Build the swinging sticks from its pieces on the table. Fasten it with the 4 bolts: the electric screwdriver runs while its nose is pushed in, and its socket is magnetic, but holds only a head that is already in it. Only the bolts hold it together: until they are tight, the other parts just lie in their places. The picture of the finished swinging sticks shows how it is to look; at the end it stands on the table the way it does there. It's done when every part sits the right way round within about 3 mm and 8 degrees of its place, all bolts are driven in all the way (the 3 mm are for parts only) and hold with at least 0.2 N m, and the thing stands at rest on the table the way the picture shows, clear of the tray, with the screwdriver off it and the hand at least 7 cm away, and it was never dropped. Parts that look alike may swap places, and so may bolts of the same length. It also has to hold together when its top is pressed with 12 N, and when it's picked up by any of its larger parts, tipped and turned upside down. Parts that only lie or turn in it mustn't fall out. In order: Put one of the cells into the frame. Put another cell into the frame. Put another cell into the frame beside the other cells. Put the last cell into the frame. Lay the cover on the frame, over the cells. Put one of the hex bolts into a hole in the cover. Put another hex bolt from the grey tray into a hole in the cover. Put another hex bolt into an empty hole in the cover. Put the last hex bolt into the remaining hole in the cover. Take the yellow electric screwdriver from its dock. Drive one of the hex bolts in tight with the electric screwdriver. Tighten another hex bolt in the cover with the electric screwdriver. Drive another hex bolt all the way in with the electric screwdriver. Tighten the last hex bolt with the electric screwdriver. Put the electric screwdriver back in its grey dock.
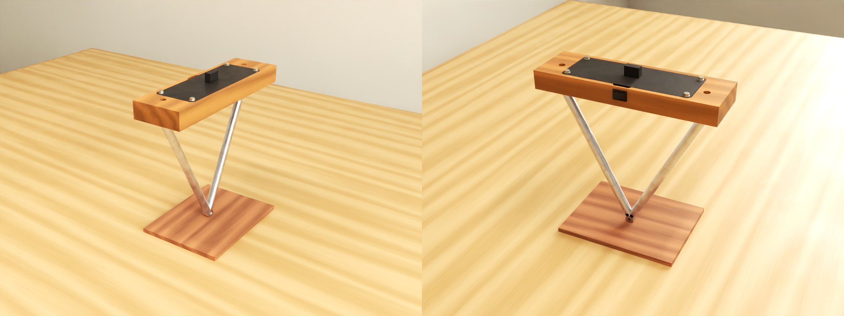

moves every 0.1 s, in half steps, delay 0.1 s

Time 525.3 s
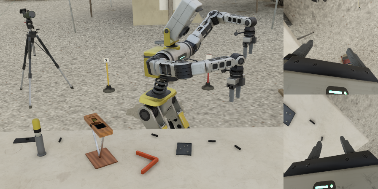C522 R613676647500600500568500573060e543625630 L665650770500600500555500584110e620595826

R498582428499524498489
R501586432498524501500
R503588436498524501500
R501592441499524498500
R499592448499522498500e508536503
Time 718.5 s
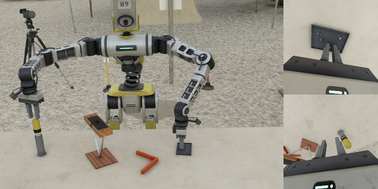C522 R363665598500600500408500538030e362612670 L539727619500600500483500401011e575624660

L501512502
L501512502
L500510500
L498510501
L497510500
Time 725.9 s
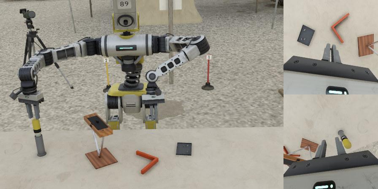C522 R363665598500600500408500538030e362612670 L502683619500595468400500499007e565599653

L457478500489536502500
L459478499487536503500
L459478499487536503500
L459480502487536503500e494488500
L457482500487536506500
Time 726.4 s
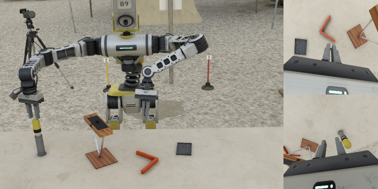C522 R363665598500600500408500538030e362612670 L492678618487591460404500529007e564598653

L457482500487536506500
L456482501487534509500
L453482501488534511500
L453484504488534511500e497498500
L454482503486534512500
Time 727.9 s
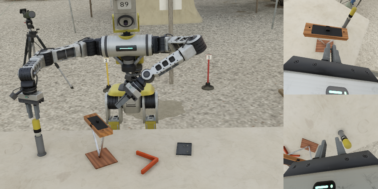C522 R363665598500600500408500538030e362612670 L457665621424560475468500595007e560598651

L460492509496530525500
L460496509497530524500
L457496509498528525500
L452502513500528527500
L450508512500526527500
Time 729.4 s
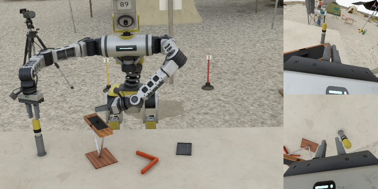C522 R363665598500600500408500538030e362612670 L431670626404523513514500599007e536613642

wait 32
L497506497
L496512495
L497514497
L499512498
L500512500
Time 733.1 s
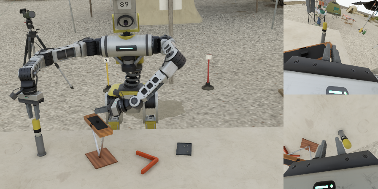C522 R363665598500600500408500538030e362612670 L430672626404523514514500599007e534614642

L500512500
L500510500
L500508500
L500506500
L502506499
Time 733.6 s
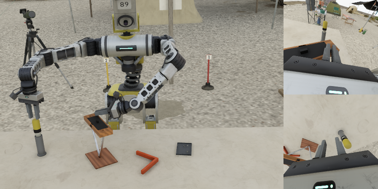C522 R363665598500600500408500538030e362612670 L430675626404523514514500599007e534616642

hold
L501504502
hold
L498502501
L497502500
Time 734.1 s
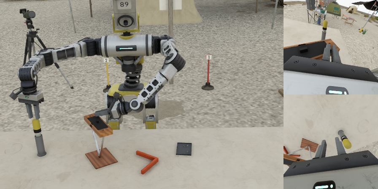C522 R363665598500600500408500538030e362612670 L430676626404523513514500599007e534617642

L497504500
L499504498
L502504499
hold
L500502500
L500504500
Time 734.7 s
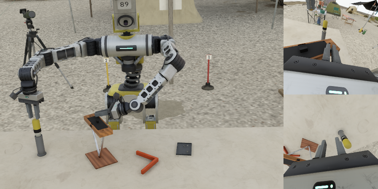C522 R363665598500600500408500538030e362612670 L430677626404523514514500599007e533618642

hold
hold
L500506500
hold
L500500500500500500500
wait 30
L500500500500500500515
L500500500499500498507
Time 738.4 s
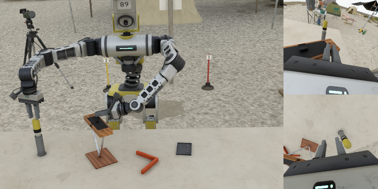C522 R363665598500600500408500538030e362612670 L430676626404523514514500599009e533618642

L500500500499500498497
hold
L500500500500500500497
hold
L500500500500500500497
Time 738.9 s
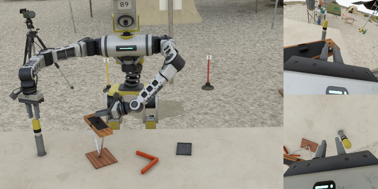C522 R363665598500600500408500538030e362612670 L430676626404523513514500599016e533617642

hold
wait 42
L507494499
L517484498
L536470487502498499500
L557460474500492497500
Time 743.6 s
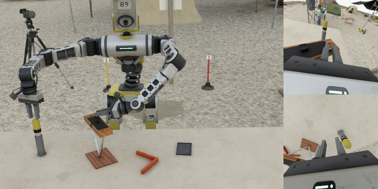C522 R363665598500600500408500538030e362612670 L432675625404523513514500599013e535616642

L568462462499484493500
L568476453499474490500
L561486451501466486500
L554494455501464483500
L549498459501466483500
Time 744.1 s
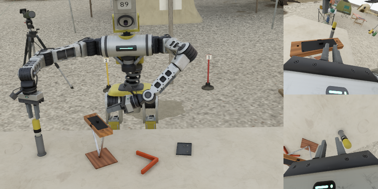C522 R363665598500600500408500538030e362612670 L450667614406532492492500600013e553605647

L548504461502466485500
L551506461504466483500
L555508462505466482500
L560508466507468481500
L564510467510468481504
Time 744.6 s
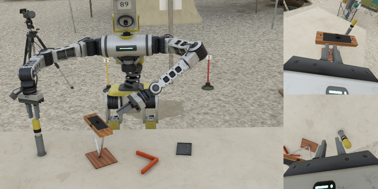C522 R363665598500600500408500538030e362612670 L464668604419547466461500592013e566609653

L567512467510468481500e531508520
L570516470511468482500
L574518472513470481500
L578520474515472481500
L582524478517472480500e511474509
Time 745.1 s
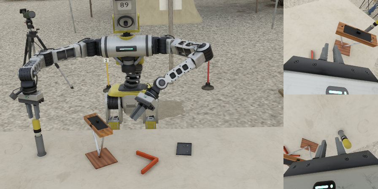C522 R363665598500600500408500538030e362613670 L483672596441564452437500578017e573608658

L586532483520472480503
L586534491520472480500
L586542501521474481496
L587540511522476483500e513492512
L591544521524476482500
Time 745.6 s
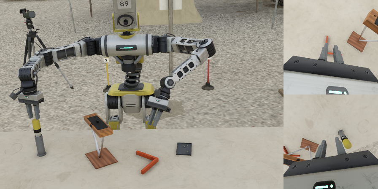C522 R363666598500600500408500538030e362612670 L503680594463580452421500561016e575606660

L589546531527476482500e523514520
L588552540528478483500
L585554548529480485500
L580556558529480485500e520520520
L571558565531482486500
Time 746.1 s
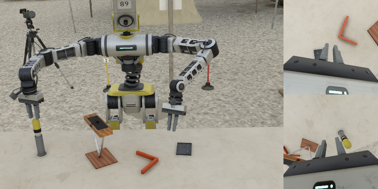C522 R363665598500600500408500538030e362612670 L527693603484594469410500543016e581608665

L566560569531482486500
L561564569529484488500
L555570569526486490500e510536515
L544570560520490493500
L530568546513494497500
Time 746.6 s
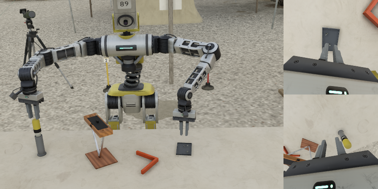C522 R362665598500600500408500538030e362612670 L544710621498600494404500529016e585615670

L517556528
L508540515502500499500
L502522506
hold
hold
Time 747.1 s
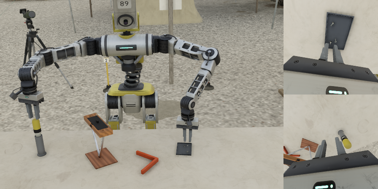C522 R363665598500600500408500538030e362612670 L548723629500600500403500526016e584621670

L500500500
L500500500
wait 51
L499502498500506500500
L499502498500512500500
L499504498501520502500
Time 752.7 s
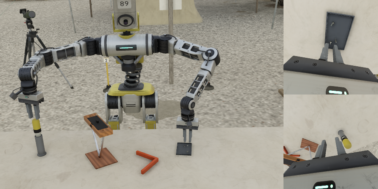C522 R363665598500600500408500538030e362612670 L548723629500600499404500528016e584621670

L500506497500528500500
L500506497500534500500
L499506498500536500500
L499506498500534500500
L500506500500534500500
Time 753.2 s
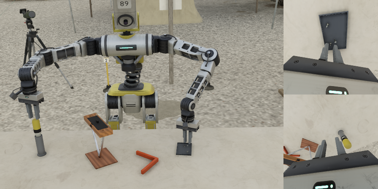C522 R363665598500600500408500538030e362612670 L548725628500600500414500551016e583622669

L500506500500536500500
L500506497500534500500e501510502
L500506497500532500500
L499506498500526500500
L499506498500518500500
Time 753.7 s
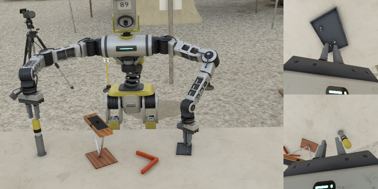C522 R363666598500600500408500538030e362613670 L548726628500600500434500576016e583623669

L500510500
L500512500500504500500
L499510498
L499510498500500500500
L500510500
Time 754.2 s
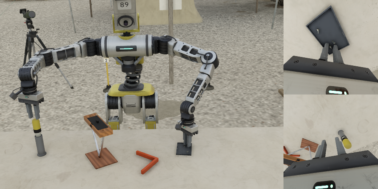C522 R363665598500600500408500538030e362613670 L548729627500600500442500581016e582624668

L500510500
L500500500
hold
hold
hold
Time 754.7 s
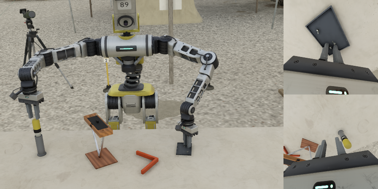C522 R363666598500600500408500538030e362613670 L548730627500600500441500581016e582625668

hold
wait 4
L500500500500500500497
hold
L500500500500500500497
hold
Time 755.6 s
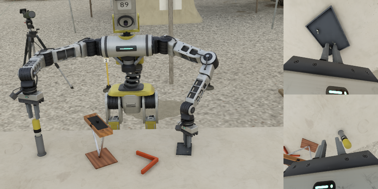C522 R363665598500600500408500538030e362613670 L548730627500600500441500581010e582625668

L500500500500500500497
hold
hold
L502494499
L500486497500498500500
L495486486
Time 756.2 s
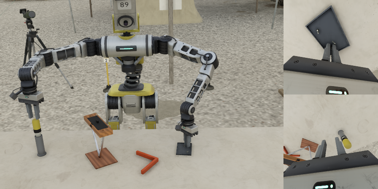C522 R363665598500600500408500538030e362613670 L548729627500600500441500581007e582624668

L491494471
L490500464
L489504467
L493506477
L499512490500500500504
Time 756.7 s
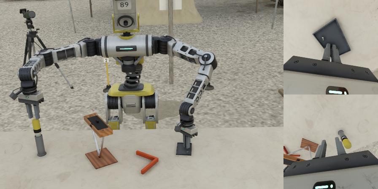C522 R363665598500600500408500538030e362613670 L546728620500600500441500581007e578626664

hold
L500504500
hold
hold
L501496502
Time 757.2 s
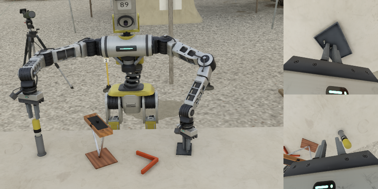C522 R363665598500600500408500538030e362613670 L546729619500600500441500581011e577627663

L501488502500500500504
L504480502
L508474503
L510478505
L507484505
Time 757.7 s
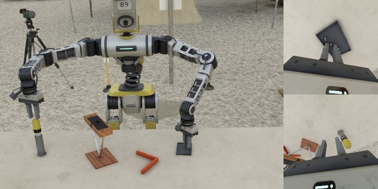C522 R363665598500600500408500538030e362613670 L547725620500600500441500581015e579624665

L503492503
L500496503500500500505
L501500502
L501500502500500500497
hold
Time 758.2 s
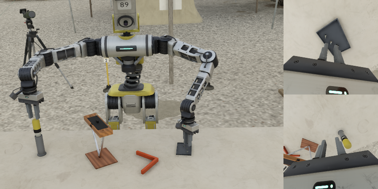C522 R363665598500600500408500538030e362613670 L548723620500600500441500581020e581623666

L500500500
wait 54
L499502498500500500503
L496504495500496500500
L492506494500494500497
L492508494500492500500
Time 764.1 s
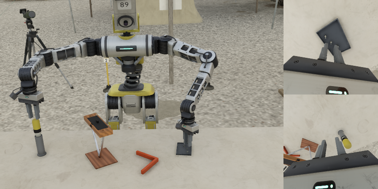C522 R363665598500600500408500538030e362613670 L547724620500600500439500579020e580624665

L492508494500492500497
L492508494500492500500
L492508494500492500497
L493508495500494500500
L496510495498496501500
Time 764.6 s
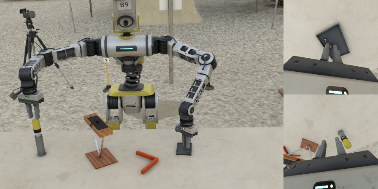C522 R363665598500600500408500538030e362613670 L545726619500600500434500575012e578625664

L499510498500496500500
L500510500
L499510498
L499510498500500500503
L500510500
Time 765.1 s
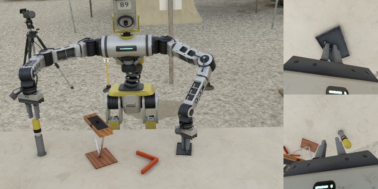C522 R363665598500600500408500538030e362613670 L545728618500600500432500573012e577627663

L501510502498500501497
L500510500
L500500500500500500500
hold
hold
